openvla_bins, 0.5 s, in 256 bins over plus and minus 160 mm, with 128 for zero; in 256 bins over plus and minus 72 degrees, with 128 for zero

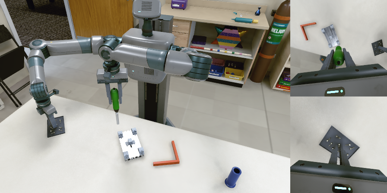R -541 169 1174, 0 78 63, 76 41 -50, 9. L -141 20 940, -1 78 63, -100 5 -8, 36. Base. Camera 889, 1 -78 -63

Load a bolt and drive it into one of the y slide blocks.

126 121 120 128 128 128 19 128 128 128 128 128 128 53 128 128 128
